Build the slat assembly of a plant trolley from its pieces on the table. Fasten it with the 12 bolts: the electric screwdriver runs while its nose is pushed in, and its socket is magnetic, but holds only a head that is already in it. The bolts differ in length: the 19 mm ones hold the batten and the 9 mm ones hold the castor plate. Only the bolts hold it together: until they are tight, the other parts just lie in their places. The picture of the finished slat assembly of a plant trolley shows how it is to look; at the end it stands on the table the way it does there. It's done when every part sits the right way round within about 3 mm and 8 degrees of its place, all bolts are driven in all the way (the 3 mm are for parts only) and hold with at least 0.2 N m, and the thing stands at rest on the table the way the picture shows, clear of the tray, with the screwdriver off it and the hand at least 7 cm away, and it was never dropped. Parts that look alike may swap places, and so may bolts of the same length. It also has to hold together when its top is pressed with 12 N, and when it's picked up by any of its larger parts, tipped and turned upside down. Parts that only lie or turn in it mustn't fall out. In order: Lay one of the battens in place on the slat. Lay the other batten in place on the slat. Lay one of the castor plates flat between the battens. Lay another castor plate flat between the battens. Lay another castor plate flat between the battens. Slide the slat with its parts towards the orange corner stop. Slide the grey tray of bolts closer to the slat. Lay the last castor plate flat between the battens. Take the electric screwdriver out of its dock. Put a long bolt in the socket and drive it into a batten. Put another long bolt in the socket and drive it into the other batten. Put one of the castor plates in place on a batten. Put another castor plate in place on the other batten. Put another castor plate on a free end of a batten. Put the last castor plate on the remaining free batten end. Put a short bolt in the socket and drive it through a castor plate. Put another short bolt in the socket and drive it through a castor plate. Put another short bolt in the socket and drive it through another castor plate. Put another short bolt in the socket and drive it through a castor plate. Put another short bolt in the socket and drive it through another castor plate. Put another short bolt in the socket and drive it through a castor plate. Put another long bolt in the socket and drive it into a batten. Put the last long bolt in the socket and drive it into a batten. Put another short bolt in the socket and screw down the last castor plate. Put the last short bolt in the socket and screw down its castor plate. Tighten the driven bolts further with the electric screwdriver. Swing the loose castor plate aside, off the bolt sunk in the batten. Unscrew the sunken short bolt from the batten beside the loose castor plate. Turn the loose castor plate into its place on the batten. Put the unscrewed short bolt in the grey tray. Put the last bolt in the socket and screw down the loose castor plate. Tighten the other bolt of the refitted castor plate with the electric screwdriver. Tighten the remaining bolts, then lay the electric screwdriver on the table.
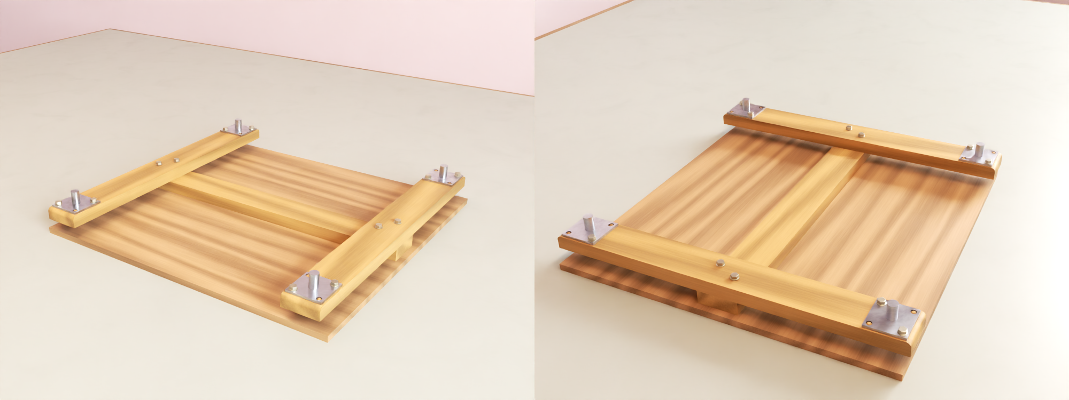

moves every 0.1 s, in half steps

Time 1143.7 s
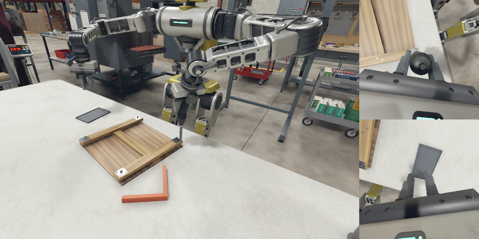C530 R397583462500600500400500501024e395521534 L506582410483591538591500541035e584511387

hold
hold
hold
hold
hold
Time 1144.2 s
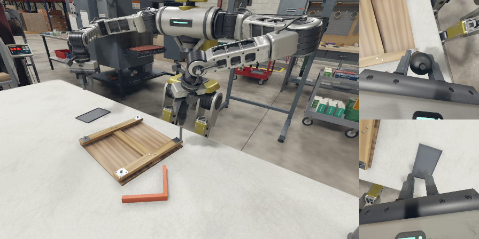C530 R397583462500600500400500501024e395521534 L506582410483591538591500541035e584511387

hold
hold
hold
hold
hold
